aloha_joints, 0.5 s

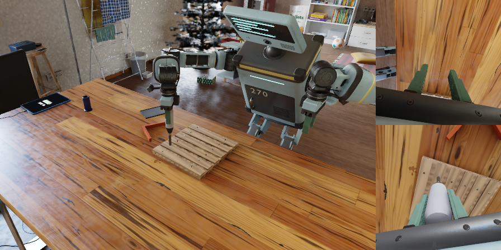R joints 129 42 -88 85 -85 97 106, 582 -260 177, 0 0 -100, -88 -47 0, 37. L joints 142 58 -84 115 -70 106 -32, 432 279 267, -1 0 -100, 100 -4 -1, 41. Torso joints 337. Base. Camera 1400 457 818, -68 -51 -53, -60 80 1
[2.474, 1.019, -1.461, 2.010, -1.218, 1.850, -0.557, 0.38, 2.257, 0.726, -1.541, 1.488, -1.480, 1.693, 1.846, 0.34, 0.337, 0.000, 0.000, 0.000]

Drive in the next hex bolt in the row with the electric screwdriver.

[2.474, 1.018, -1.462, 2.009, -1.220, 1.850, -0.556, 0.38, 2.245, 0.729, -1.544, 1.493, -1.488, 1.680, 1.847, 0.25, 0.337, 0.000, 0.000, 0.000]
